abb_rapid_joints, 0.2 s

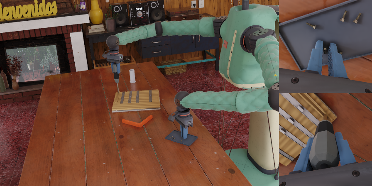R joints 81 53 -81 97 85 -92 -2, 819 -344 949, 0 0 -100, 71 -71 0, 34. L joints 73 70 -96 127 -109 76 71, 560 344 776, 0 0 -100, 20 -98 0, 11. Torso joints 640. Camera 1000 1741 1659, -14 -91 -39, -98 19 -8
T_ROB_R: MoveAbsJ [81.3,53.4,-80.8,96.6,84.7,-92.4,-2.3], vmax, fine, tool0;
T_ROB_R: g_MoveTo 33.6;
T_ROB_L: MoveAbsJ [72.7,70.3,-95.9,126.8,-108.7,75.7,70.9], vmax, fine, tool0;
T_ROB_L: g_MoveTo 11.1;
Set_torso [639.7];

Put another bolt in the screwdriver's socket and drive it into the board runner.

T_ROB_R: MoveAbsJ [81.0,53.5,-80.9,96.7,84.5,-91.9,-2.3], vmax, fine, tool0;
T_ROB_R: g_MoveTo 0.0;
T_ROB_L: MoveAbsJ [72.6,70.3,-96.0,127.1,-108.9,75.7,71.2], vmax, fine, tool0;
